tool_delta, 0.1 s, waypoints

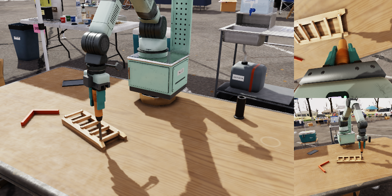R -183 431 929, -4 100 -4, 69 0 -73, 34. Camera 616, 0 40 92, 100 0 0

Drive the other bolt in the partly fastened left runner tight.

R500500505500501500466
